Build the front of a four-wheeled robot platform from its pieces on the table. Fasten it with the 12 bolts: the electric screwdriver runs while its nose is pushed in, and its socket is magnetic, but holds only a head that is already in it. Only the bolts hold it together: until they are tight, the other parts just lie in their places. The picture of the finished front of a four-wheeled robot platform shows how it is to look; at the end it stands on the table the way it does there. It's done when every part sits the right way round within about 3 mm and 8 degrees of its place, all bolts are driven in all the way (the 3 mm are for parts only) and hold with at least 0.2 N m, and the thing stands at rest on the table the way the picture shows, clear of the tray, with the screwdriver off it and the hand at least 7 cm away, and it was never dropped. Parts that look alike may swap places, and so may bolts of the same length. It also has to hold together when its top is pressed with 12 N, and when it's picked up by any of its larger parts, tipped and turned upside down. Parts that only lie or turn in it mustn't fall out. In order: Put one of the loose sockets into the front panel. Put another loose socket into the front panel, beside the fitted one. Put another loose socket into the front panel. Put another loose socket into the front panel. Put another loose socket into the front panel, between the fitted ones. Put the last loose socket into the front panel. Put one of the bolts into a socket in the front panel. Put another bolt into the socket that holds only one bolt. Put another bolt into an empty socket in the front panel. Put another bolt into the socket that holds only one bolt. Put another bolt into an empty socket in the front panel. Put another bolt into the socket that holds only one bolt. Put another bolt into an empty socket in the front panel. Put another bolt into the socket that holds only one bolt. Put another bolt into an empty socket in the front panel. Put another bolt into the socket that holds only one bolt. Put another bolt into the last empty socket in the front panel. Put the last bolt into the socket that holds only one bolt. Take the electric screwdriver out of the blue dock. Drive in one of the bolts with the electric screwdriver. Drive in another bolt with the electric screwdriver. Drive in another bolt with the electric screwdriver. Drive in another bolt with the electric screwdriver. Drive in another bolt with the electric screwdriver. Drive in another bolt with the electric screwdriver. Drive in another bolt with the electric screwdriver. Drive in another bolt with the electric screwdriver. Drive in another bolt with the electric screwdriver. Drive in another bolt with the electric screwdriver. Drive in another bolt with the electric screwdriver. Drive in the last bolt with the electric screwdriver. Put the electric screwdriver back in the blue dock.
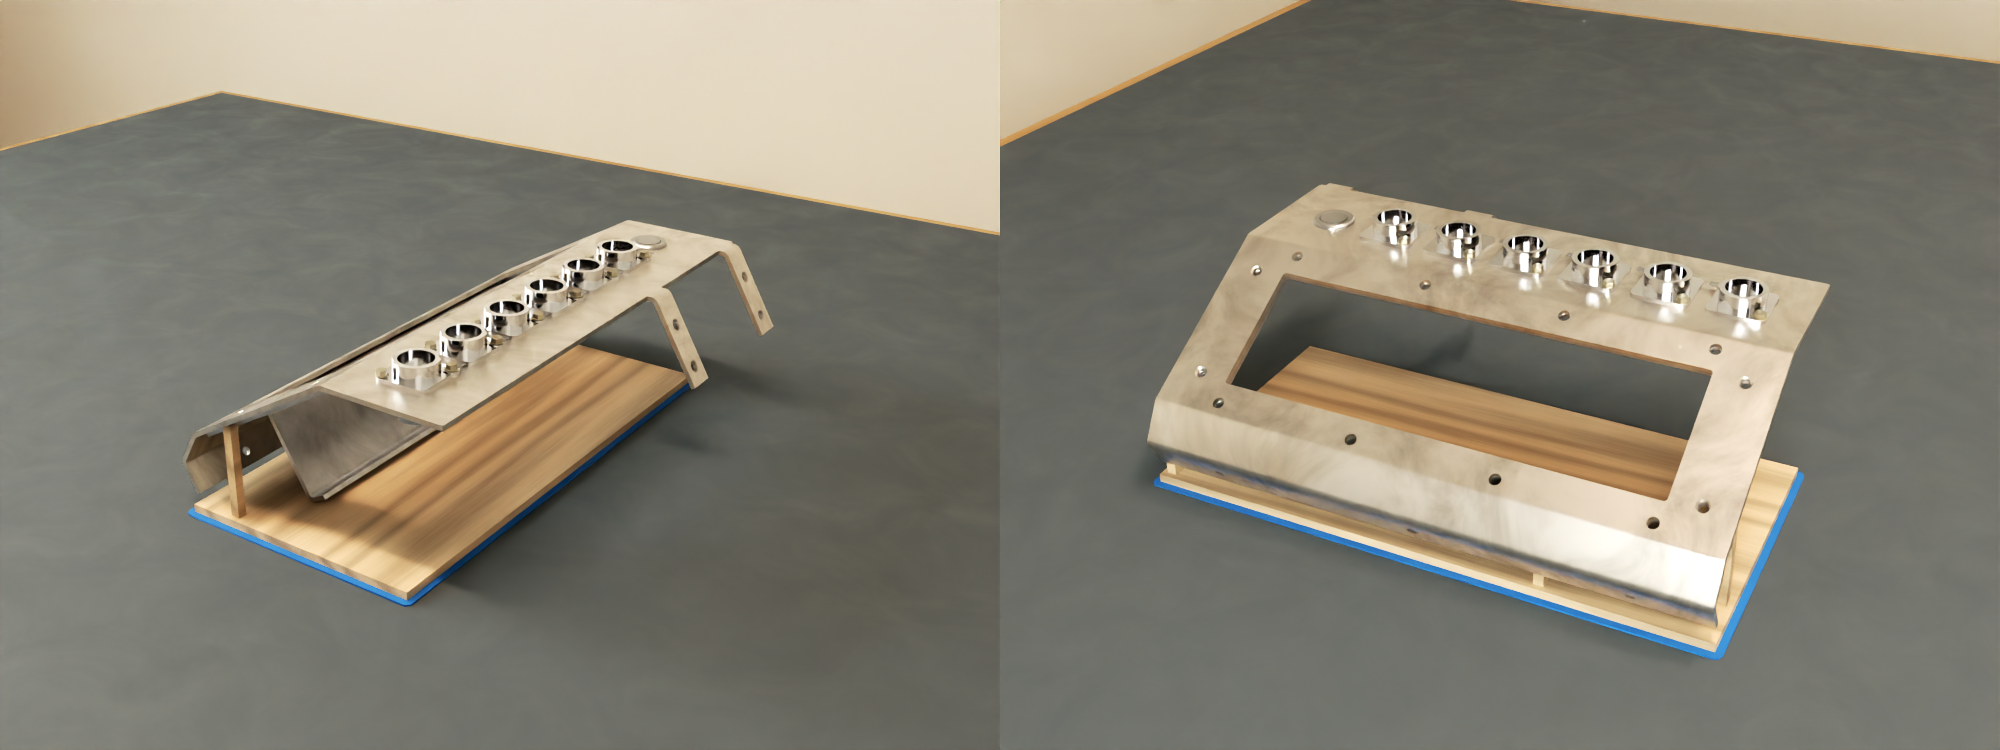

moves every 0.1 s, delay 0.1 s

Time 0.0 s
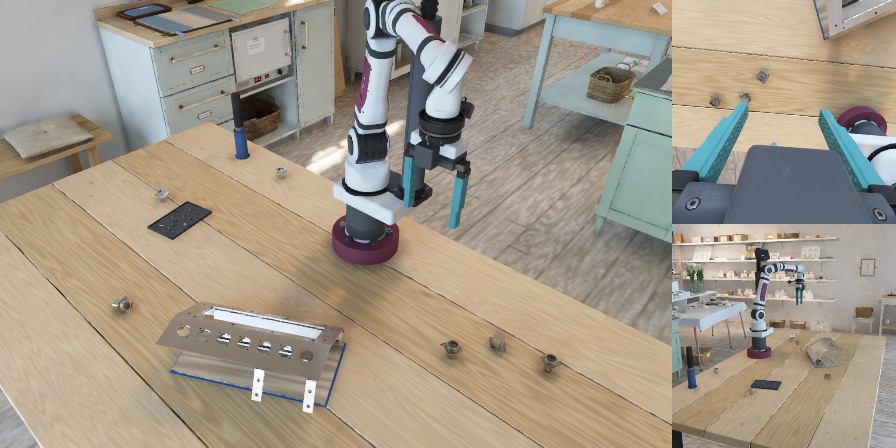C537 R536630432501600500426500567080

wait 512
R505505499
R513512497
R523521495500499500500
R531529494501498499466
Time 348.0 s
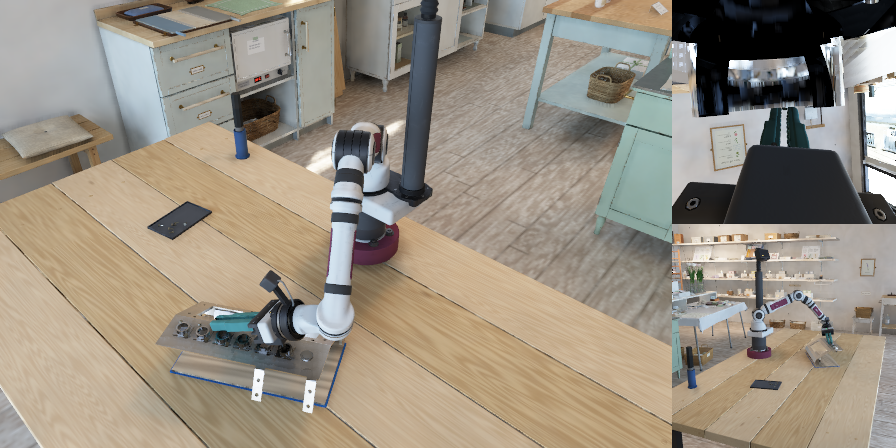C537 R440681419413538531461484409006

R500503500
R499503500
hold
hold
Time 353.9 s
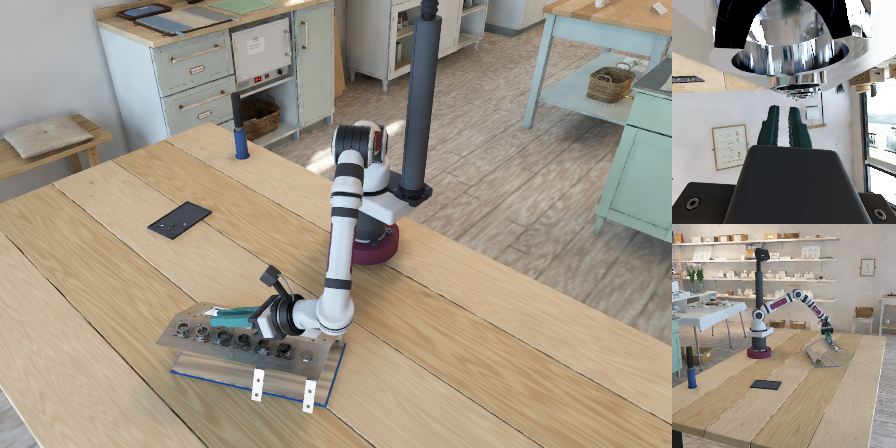C537 R440678423414539534457483411010

R481495547490519498500
R481501550484524498503
R483504548481528499500
R484506544481529500500
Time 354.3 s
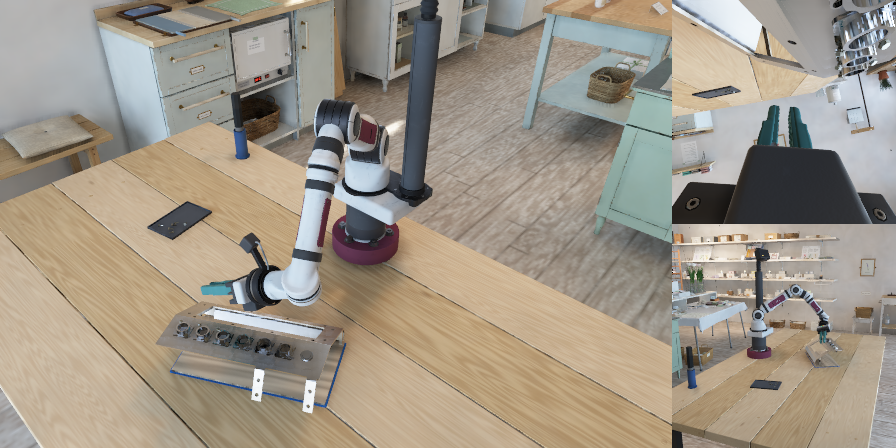C537 R432677442429550549432469434013

R485507540481529501500
R486507537481529502500
R486506537482529503500
R485506537483529503500
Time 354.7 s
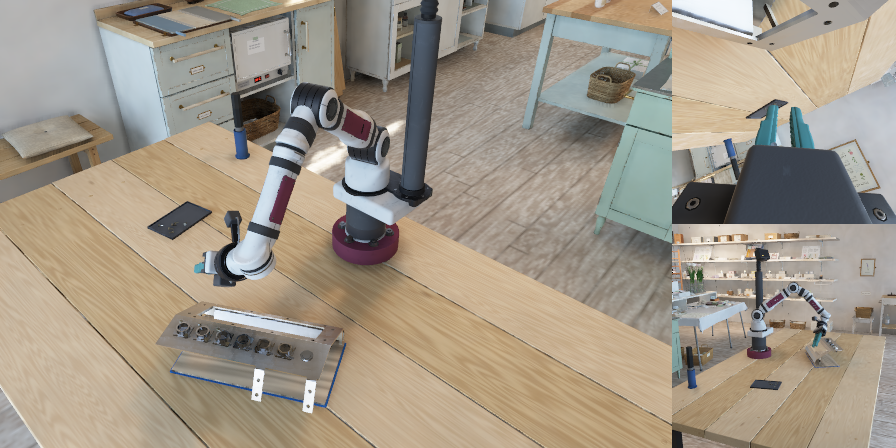C537 R426680458450564559414454477013

R485505535484529504500
R486504531484529505500
R487505530485529506500
R487506530486530506500
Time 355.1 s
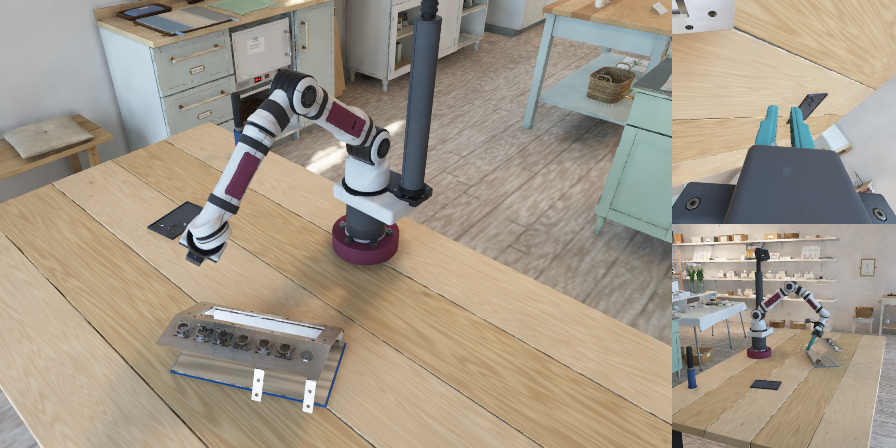C537 R420682472471575559418449525013

R487506530486530507500
R487505531487530507500
R487505530488530507500
R487505529488530508500
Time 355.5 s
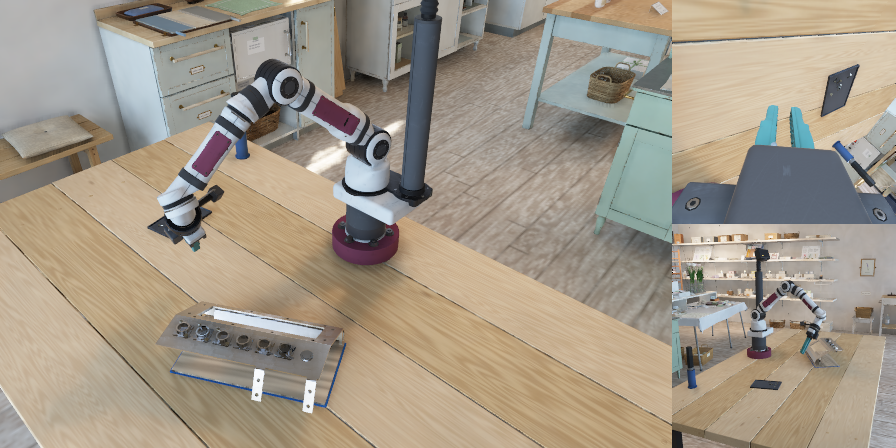C537 R414685484489584553443451566013

R487505528488530508500
R487505528489530508500
R486506528490531508500
R486506529490531508500
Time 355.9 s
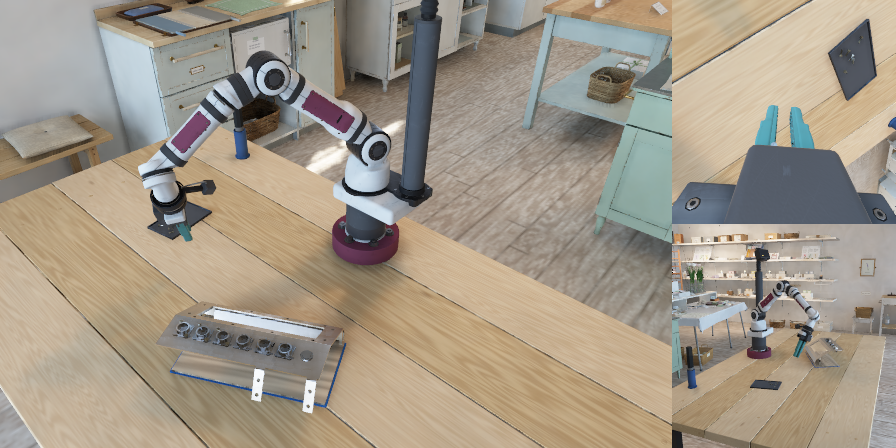C537 R409687496500591541484460590013

R485506529490531508500
R485506529491531508500
R485508528491531507500
R485509528491531507500
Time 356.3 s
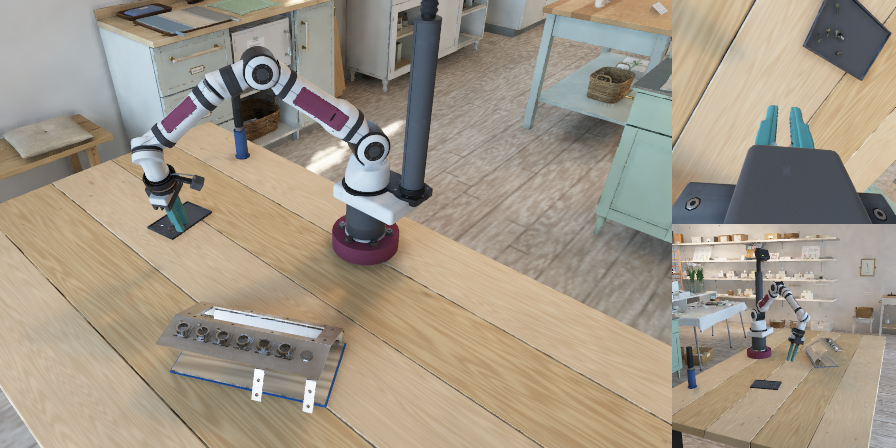C537 R402690508506596526530474592013

R485509528492531508500
R485509529492531508500
R485511530492531507500
R485512529492531506500
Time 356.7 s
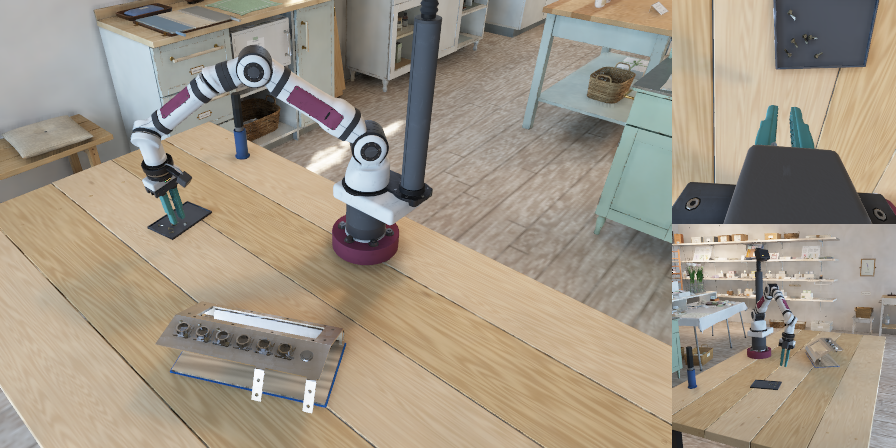C537 R396694520505599511570489571013

R484514531493531506500
R483517533494529506500
R485521529495522504500
R489524522497515502500
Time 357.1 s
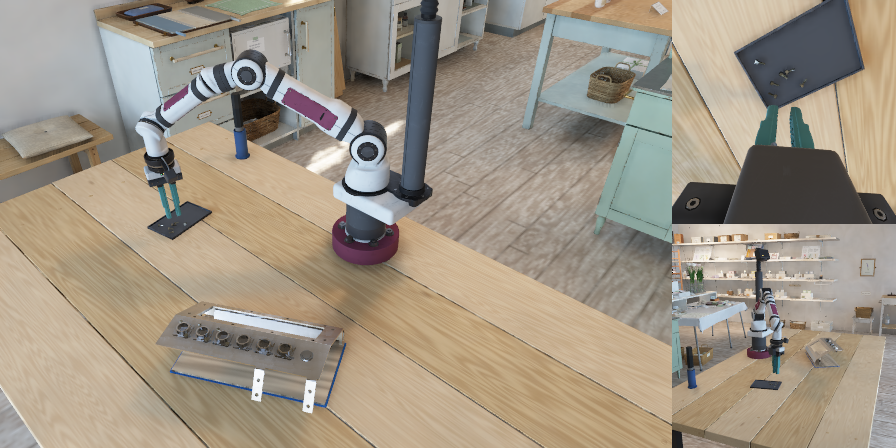C537 R389701532501600500593499538013

R494523514499509501500
R497520507
R499512502
hold
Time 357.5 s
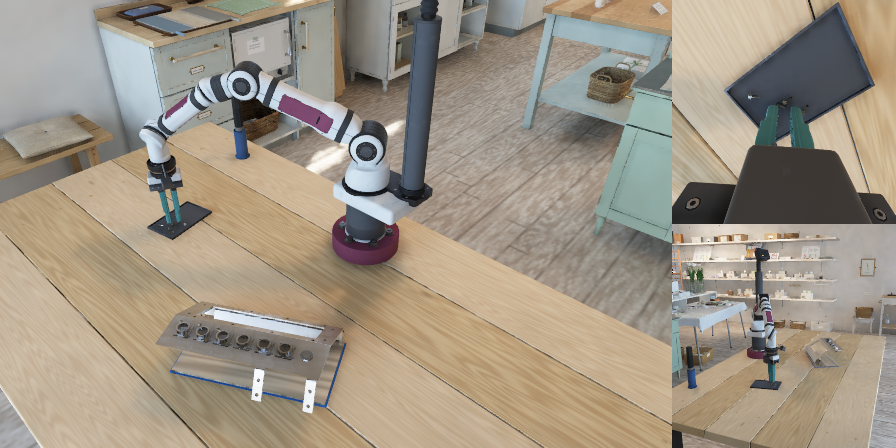C537 R387709536500600499595500530013

R500500499500500500500
hold
hold
R500500500
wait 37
R500499500
R499492500500502500500
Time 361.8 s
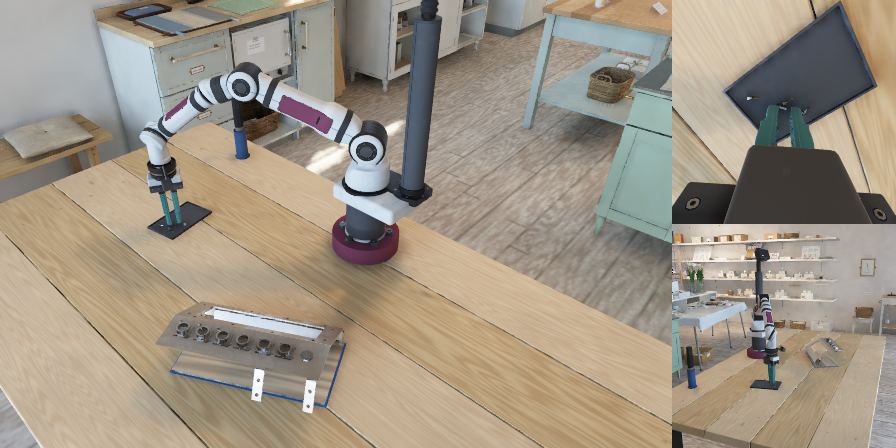C537 R387709536500600499595500530013

R498485500500505500500
R498486500500513500500
R498490501500522500500
R497494501500529500500
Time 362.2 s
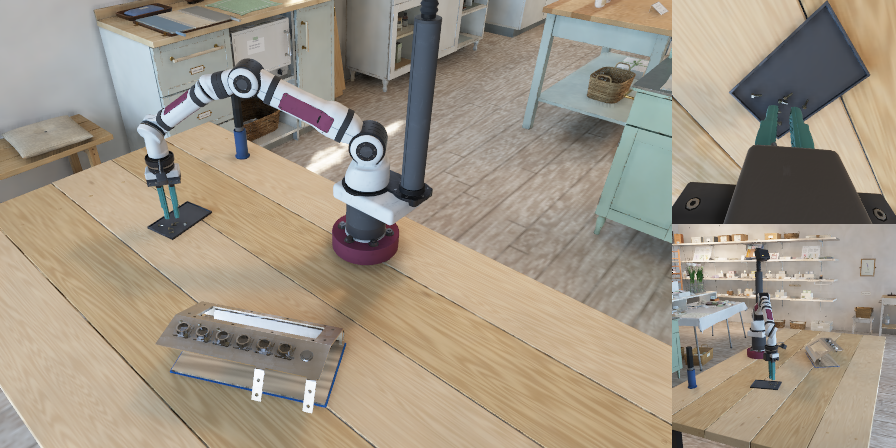C537 R387704536500600499599500512013

R497497501500533500500
R498503501500534500500
R498507501500533500500
R499509500500532500500
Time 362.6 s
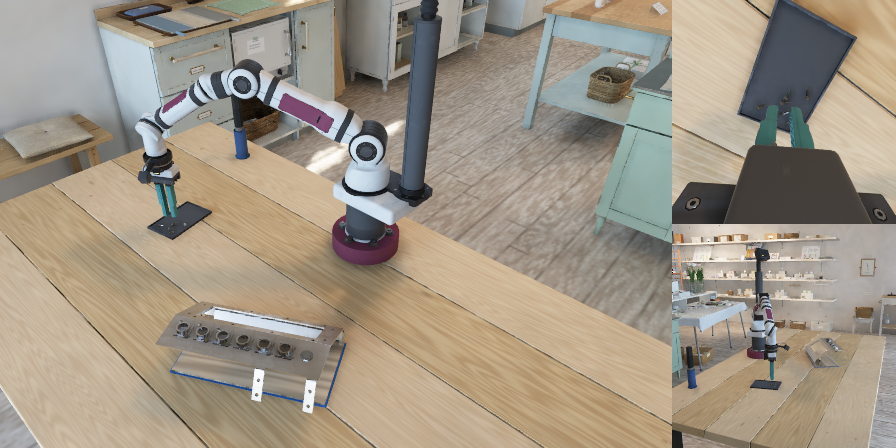C537 R386704537500600499594499465013

R499510499500529500500
R500511499500520501500
R500512500500511501500
R500508500
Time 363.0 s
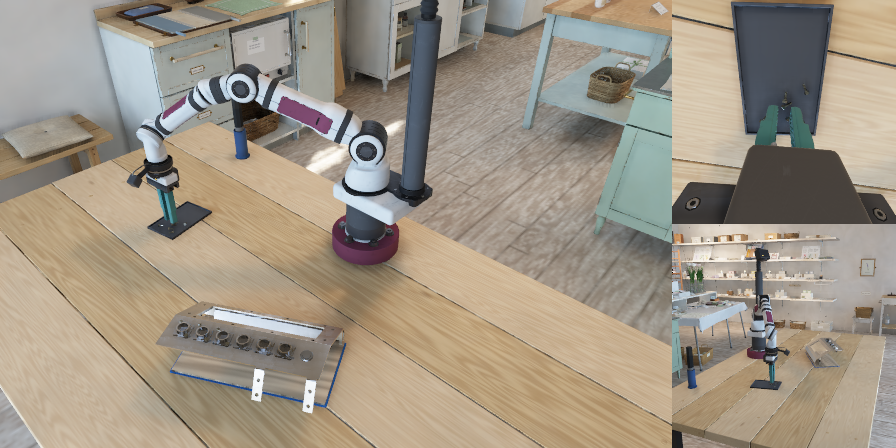C537 R385709536500600499579500439013

R500503500
hold
hold
hold
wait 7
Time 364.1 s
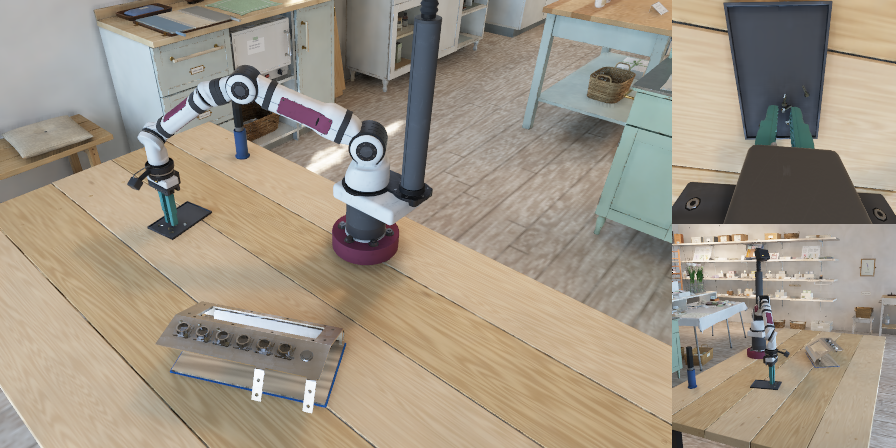C537 R385710536500600499579500438013

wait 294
R499495500500501500500
R499487499500502500500
R499483498500507500500
R498487497500515500500
R496491495500523499500
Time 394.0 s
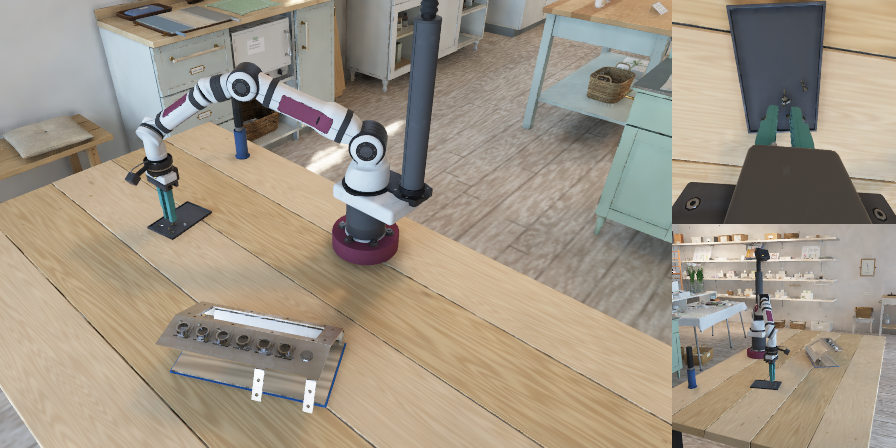C537 R385705536499600499574500433013

R495494493500528499500
R495498492500531500497
R495504494500532500506
R496508496500530500500
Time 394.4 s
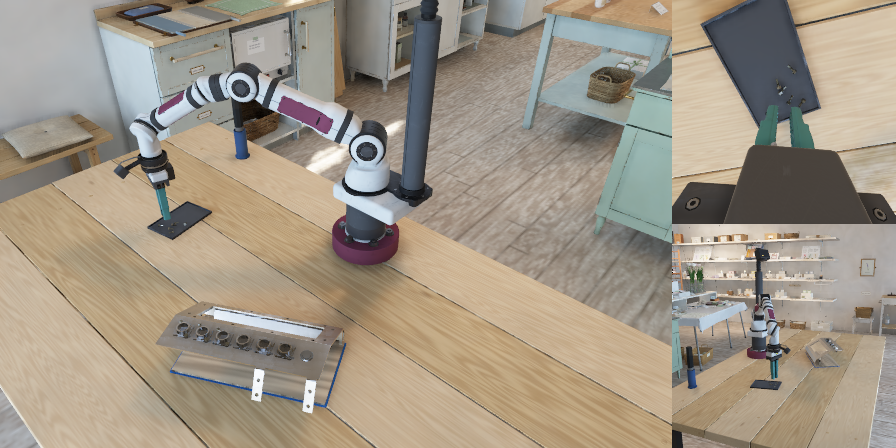C537 R383703533500600499541499409009

R498511498500528500500
R500512499500522501500
R500512499500513501500
R500510499500505500500
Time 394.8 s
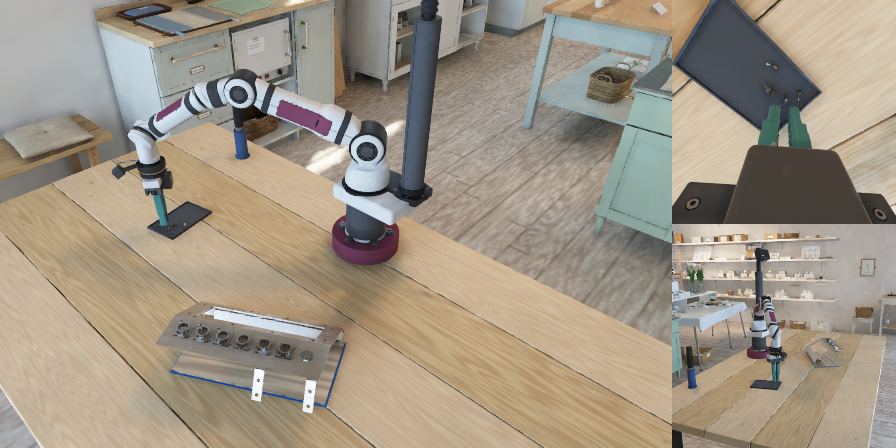C537 R382707532500600499506499400009

hold
hold
hold
hold
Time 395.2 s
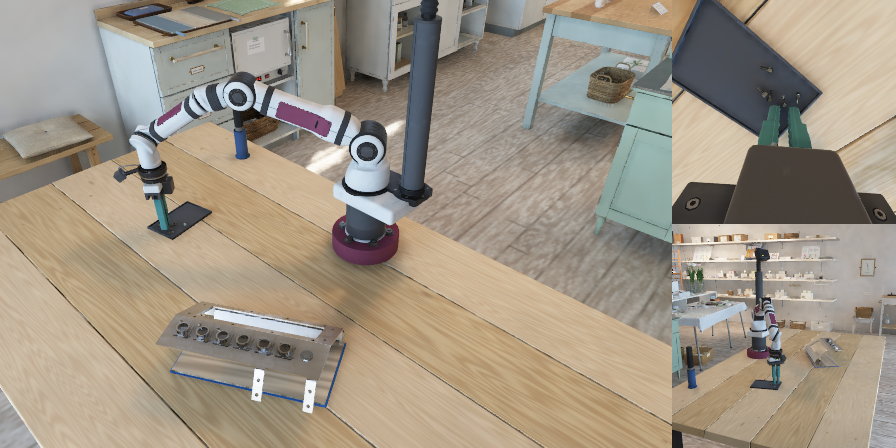C537 R382709532500600499504499400009

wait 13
R500502500
R499504500
R499505500
R500504500
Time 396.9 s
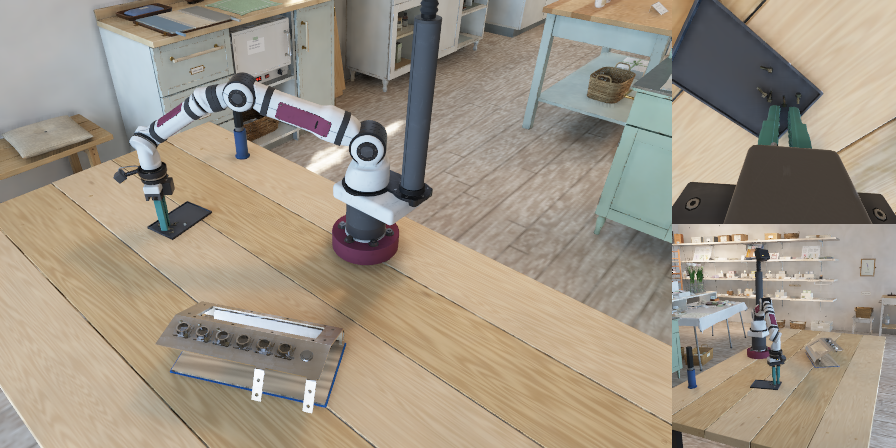C537 R382711532500600499504499400009

hold
R500501501
hold
R499501501
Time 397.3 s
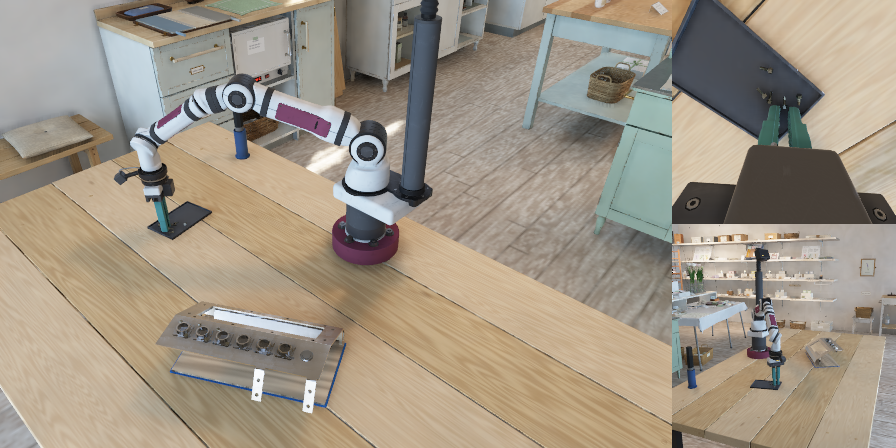C537 R382711532500600499504499400009

hold
R500502500
R500503500
R500503500
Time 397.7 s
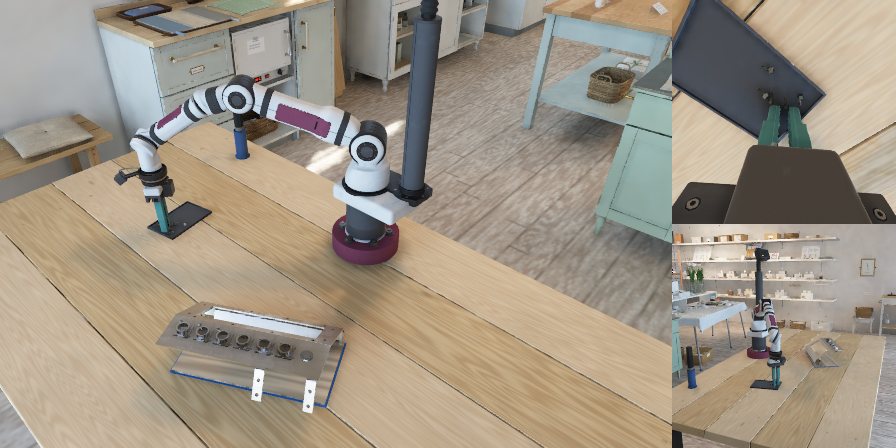C537 R382712532500600499504499400009

R500502500
R500500500
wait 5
R500500500500499500497
hold
hold
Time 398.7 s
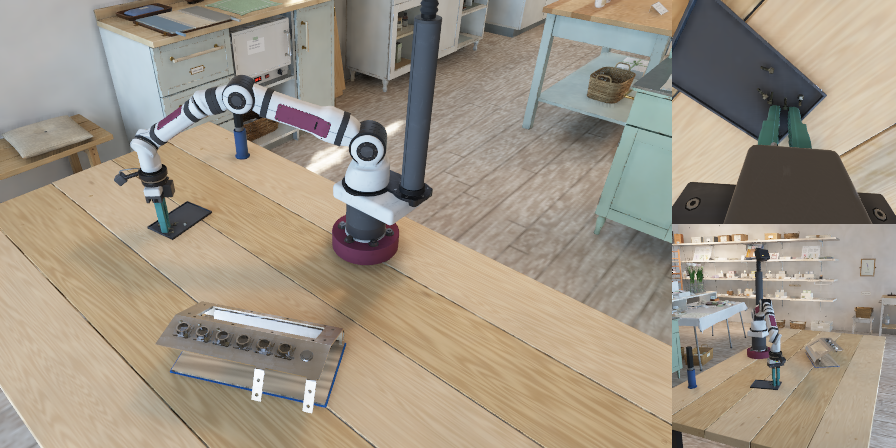C537 R382712532500600499505499400005

hold
hold
R500500500500500500497
hold
hold
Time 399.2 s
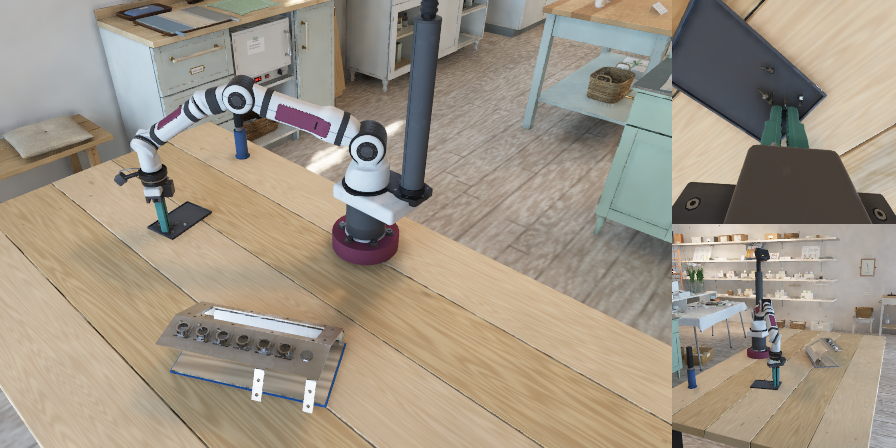C537 R382712532500600499505499400005

R500500500500500500506
hold
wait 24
R501492498
R502481494
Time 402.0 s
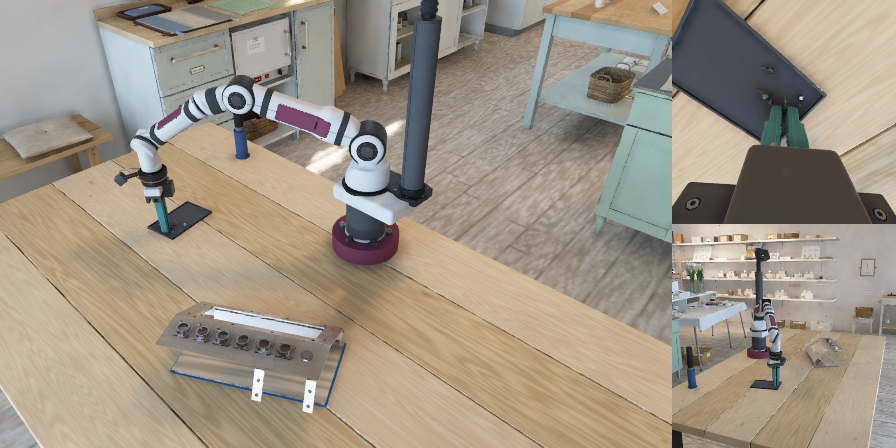C537 R382712532500600499505499400005

R507472483498496501500
R514467470494492501500
R520469459490486502500
R523474453486480502500
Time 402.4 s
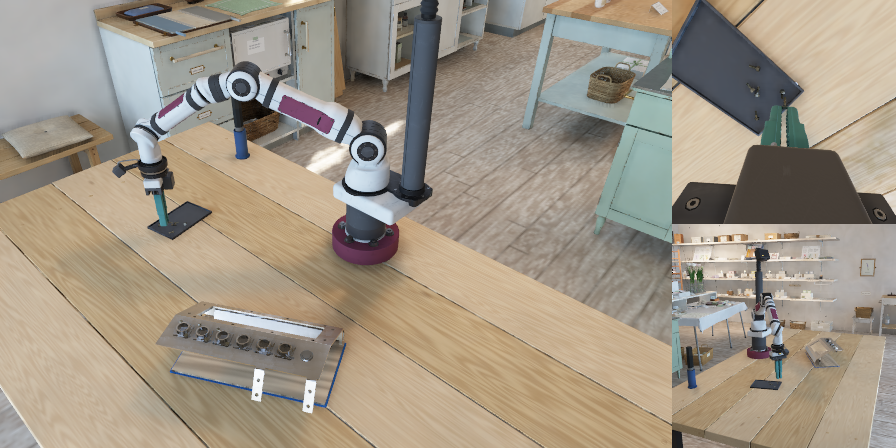C537 R386700523498600494512495401005

R525478450483476503500
R526481449482474503500
R527483449481474503500
R529484448481474503500
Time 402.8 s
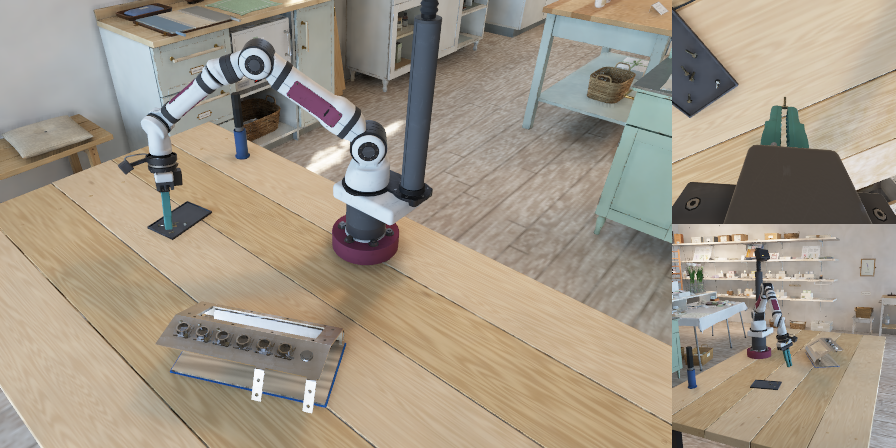C537 R396691503498596472545476414005

R529485447481474503500
R527486447481474503500
R527487447481474504500
R529488448481474504500
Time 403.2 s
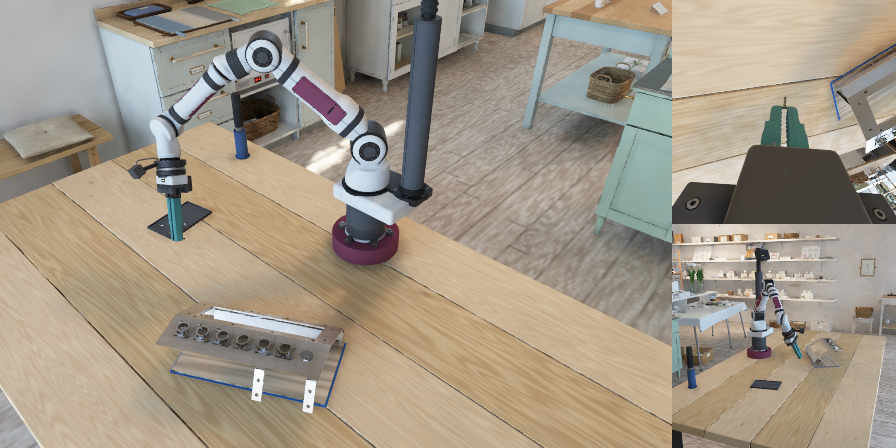C537 R408685482507586450573461444005

R532490450481474504500
R533492450481473503500
R533493450481474503500
R532493449481474504500
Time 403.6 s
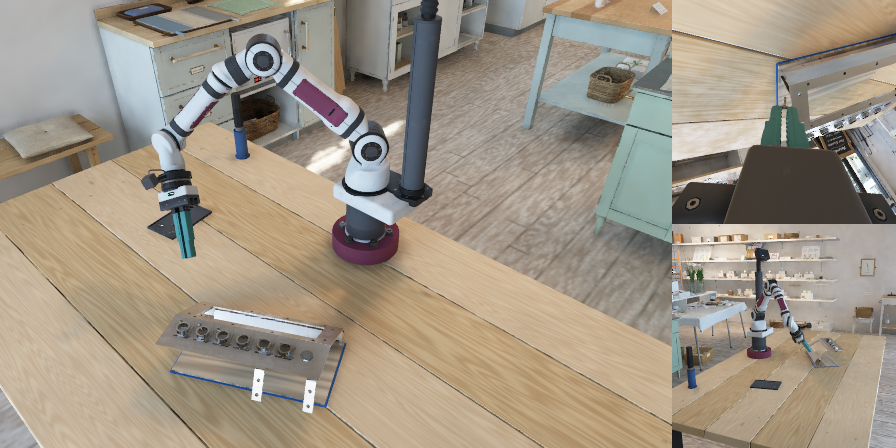C537 R421681461524573436589457485005

R532492450481474504500
R531491452482474504500
R532493453482474504500
R533495453481474504500
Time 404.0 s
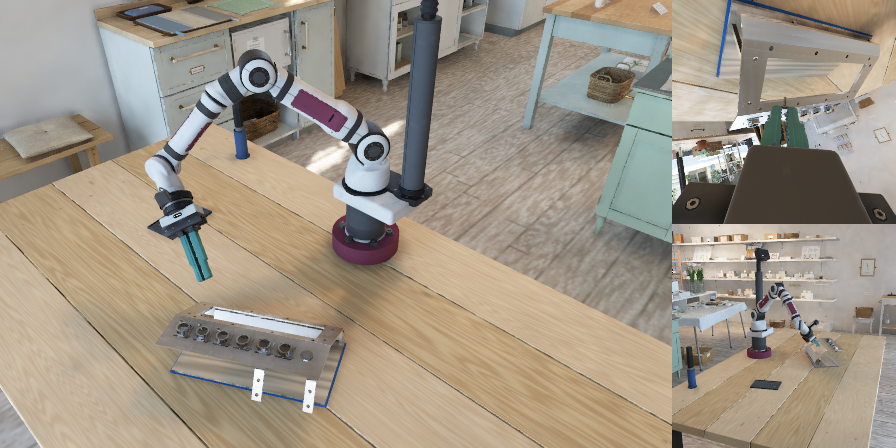C537 R434678441545558432589465529005

R533495453481475503500
R533494453482475503500
R532494454484478503500
R529495456486482503500
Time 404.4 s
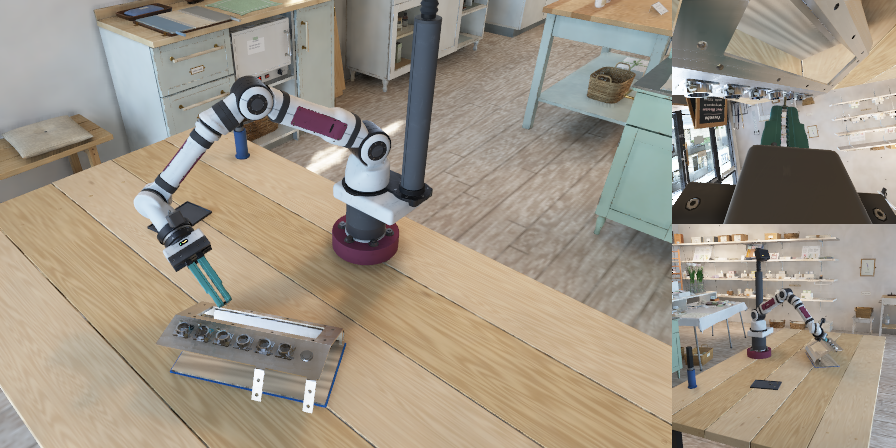C537 R448676422566545440573481566005

R524501461490488502500
R518507468494493501500
R511512479496497500500
R504514490
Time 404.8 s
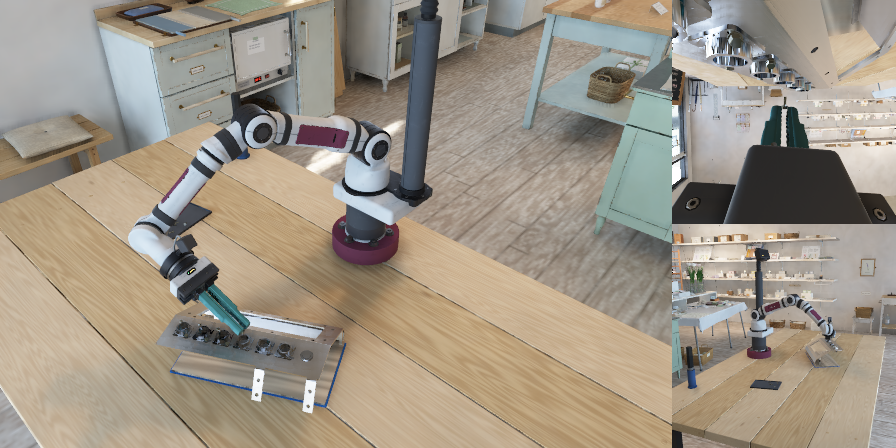C537 R458676407574540447561491579005

R501511496
hold
hold
hold
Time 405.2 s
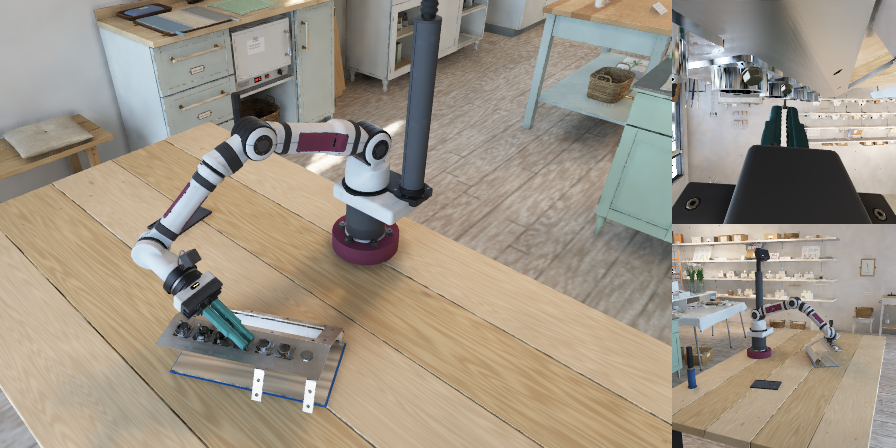C537 R458680406574539446561492579005

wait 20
R500501501
R500502502
hold
R499501501
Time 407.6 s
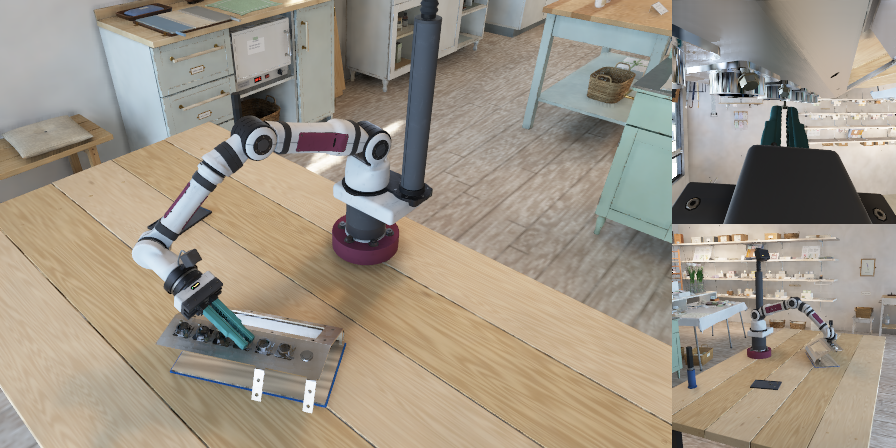C537 R458680406574539446561492579005

R499502500
R499503500
R500503500
R500503500
